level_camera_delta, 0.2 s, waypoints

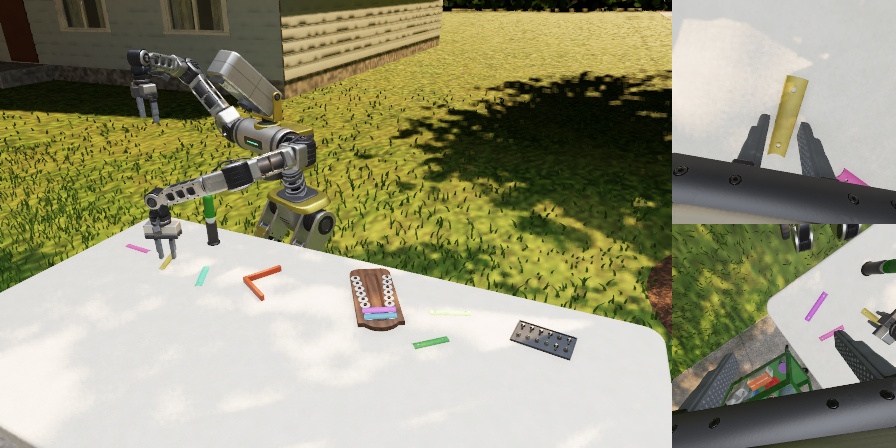R -701 412 1820, 0 100 0, 67 0 -74, 110. L -590 808 1472, 0 100 0, -100 0 6, 33. Base. Camera 835, -1 43 90, 100 2 0

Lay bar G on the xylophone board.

R500500500 L500503500500500500500 B500500500
